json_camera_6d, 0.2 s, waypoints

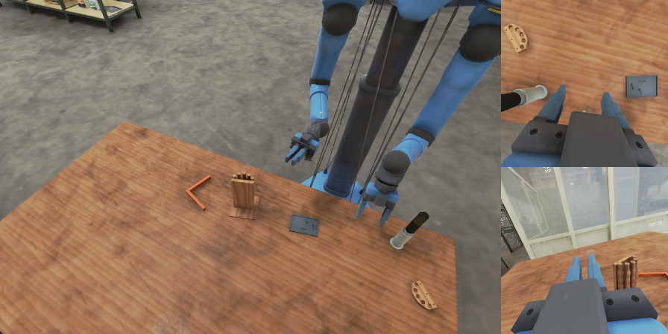R 146 -26 926, -61 58 -55, -80 -46 39, 16. L 427 180 917, -15 88 46, -90 -31 30, 68. Base. Camera 1724, -1 -65 -76
{"right": {"position": [0.146, -0.026, 0.926], "rotation": [0.023, -0.673, -0.739, -0.796, -0.460, 0.394], "gripper": 0.016}, "left": {"position": [0.427, 0.180, 0.917], "rotation": [-0.407, 0.365, -0.837, -0.901, -0.310, 0.302], "gripper": 0.068}, "base": [0.000, 0.000, 0.000]}

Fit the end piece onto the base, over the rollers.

{"right": {"position": [0.147, -0.026, 0.926], "rotation": [0.018, -0.675, -0.738, -0.800, -0.452, 0.394], "gripper": 0.016}, "left": {"position": [0.468, 0.260, 0.888], "rotation": [-0.195, 0.595, -0.780, -0.981, -0.128, 0.148], "gripper": 0.068}, "base": [0.000, 0.000, 0.000]}
